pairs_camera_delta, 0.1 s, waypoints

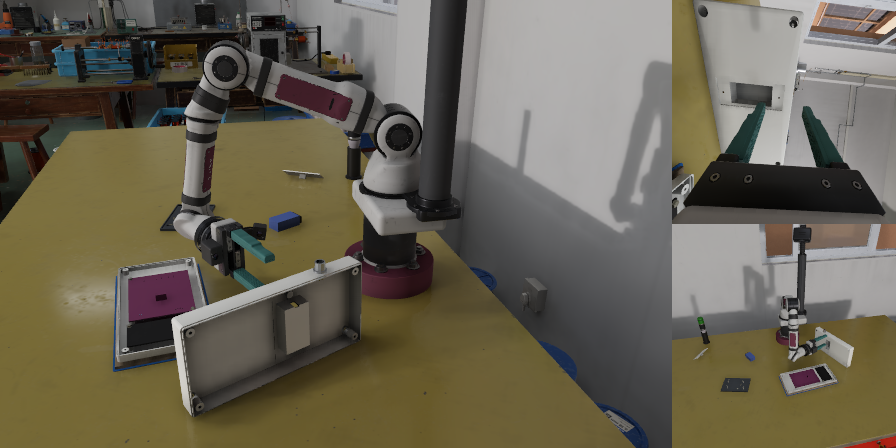R -103 77 843, 62 34 -71, 2 -91 -42, 54. Camera 1303, 0 -91 -41

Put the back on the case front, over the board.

position x=+1 y=+3 z=+1 rotation rx=-0.3 ry=+1.1 rz=-0.1
